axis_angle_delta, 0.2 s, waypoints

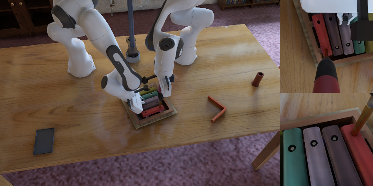R 433 -6 54, 0 71 -71, 100 0 0, 0. L 482 86 216, 0 0 -100, -100 0 0, 35. Camera 1261 -161 1137, -63 11 -77, 16 99 0

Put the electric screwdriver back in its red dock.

right position: 0.0 0.0 -0.2
left position: 0.1 0.0 1.3; rotation: 0.54 0.84 0.03 0.1; gripper: 2.5
